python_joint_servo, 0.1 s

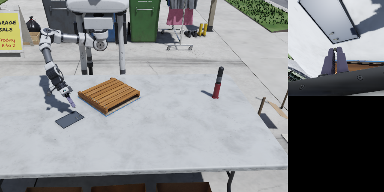R joints 79 105 -106 106 -52 45 72, 734 -133 833, 30 48 -82, -83 -30 -48, 6. Torso joints 567. Base. Camera 2018 202 1727, -84 6 -54, 6 100 2
arm.servo_j([1.385, 1.827, -1.854, 1.843, -0.905, 0.787, 1.255])
arm.gripper.move(0.006)
torso.move(0.567)
base.move(0.000, 0.000, 0.000)

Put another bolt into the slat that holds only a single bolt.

arm.servo_j([1.434, 1.767, -1.787, 1.884, -0.961, 0.871, 0.935])
arm.gripper.move(0.000)
